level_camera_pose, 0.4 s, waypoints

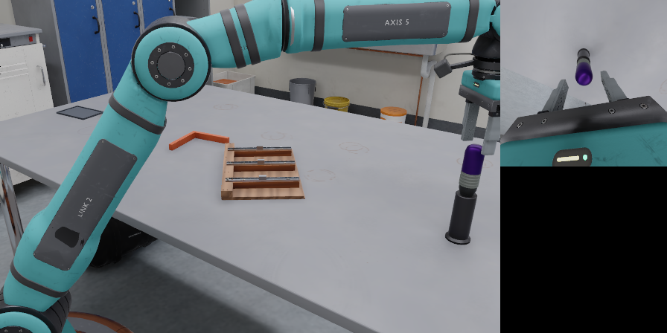R 418 315 816, -1 100 0, -9 0 100, 62. Base. Camera 526, 0 41 91, 100 1 0
R604579454499600500491500600062 B500500500

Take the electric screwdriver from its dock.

R605597454500600499491501600062
